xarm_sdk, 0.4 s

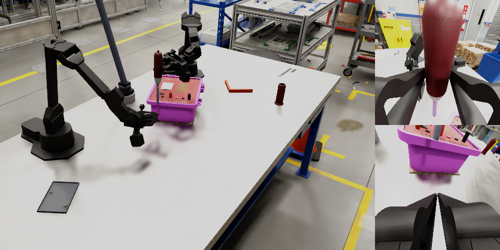R 335 -193 79, -3 82 -57, 91 25 32, 2. L 300 -106 276, -34 -91 -25, -94 35 0, 35. Camera 1162 -1195 852, -47 72 -52, 83 56 3
right.set_servo_cartesian([334.8, -193.0, 79.5, 150.8, -49.3, 128.4])
right.set_gripper_position(23)
left.set_servo_cartesian([299.9, -106.2, 275.6, 179.5, -75.6, -109.9])
left.set_gripper_position(446)

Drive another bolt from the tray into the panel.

right.set_servo_cartesian([304.6, -129.9, 92.4, 172.6, -59.9, 107.4])
right.set_gripper_position(0)
left.set_servo_cartesian([300.1, -106.3, 275.6, 179.4, -75.6, -109.7])
left.set_gripper_position(317)
